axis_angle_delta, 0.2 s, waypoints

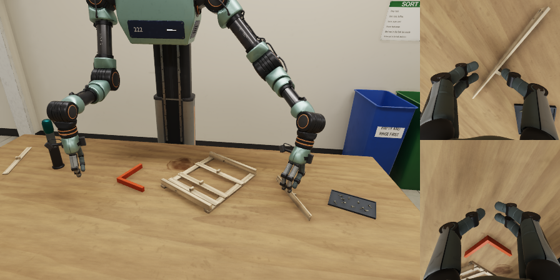R 458 -227 70, -3 1 -100, -90 -43 2, 16, tips 0 -17 145, 12 16 147, -12 16 147. L 418 552 52, 20 -17 -96, -74 62 -26, 40, tips 0 29 146, 12 -28 146, -12 -28 146. Base. Camera 1240 361 605, -90 -11 -43, -13 99 1

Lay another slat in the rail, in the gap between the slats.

right position: 0.0 0.0 0.0; gripper: 1.7; thumb: 0.0 -0.1 0.0; index: 0.0 -0.1 0.1; middle: 0.0 0.0 0.0
left position: 0.0 0.1 -0.3; gripper: 4.0; thumb: 0.0 0.0 0.0; index: 0.0 0.0 0.0; middle: 0.0 0.0 0.0
base: 0.0 0.0 0.0
